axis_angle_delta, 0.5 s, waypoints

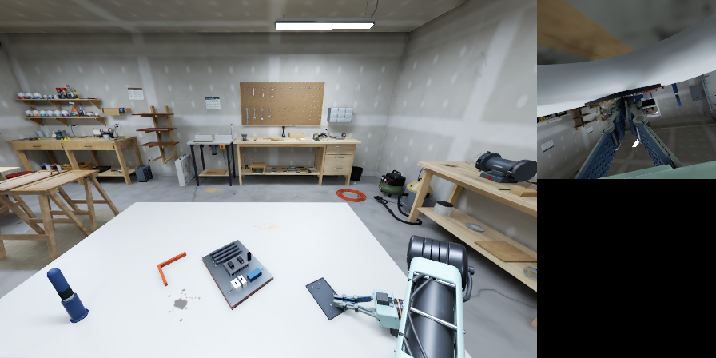R 477 -139 27, 36 88 -31, -92 38 0, 6. Base. Camera 13 135 720, 93 0 -37, 0 -100 0

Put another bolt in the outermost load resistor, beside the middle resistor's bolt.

position: 1.0 5.9 5.8; rotation: -0.93 -0.26 0.26 10.6; gripper: 0.0
base: 0.0 0.0 0.0
